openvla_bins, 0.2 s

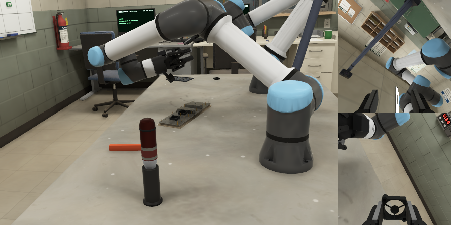R 83 -354 1585, -83 54 11, -49 -81 31, 32. L 77 -239 1407, 95 -31 -2, 16 43 89, 48. Camera 463, -5 -95 -31

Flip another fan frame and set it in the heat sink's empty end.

137 138 101 120 128 139 90 128 128 128 128 128 128 143
